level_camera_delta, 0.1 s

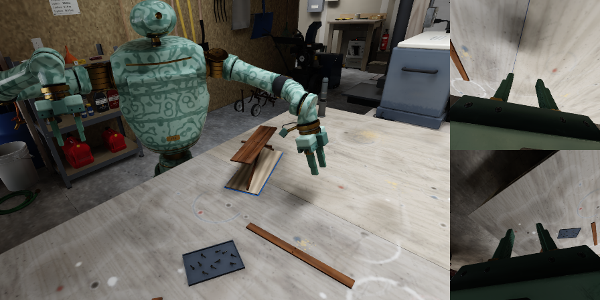R -467 318 689, 10 97 -23, 90 2 44, 46. L 270 476 714, 25 94 -23, 67 0 74, 46. Base. Camera 601, -3 48 87, 100 6 0

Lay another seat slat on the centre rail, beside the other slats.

R499500499500500500500 L499500500500500500500 B517468500
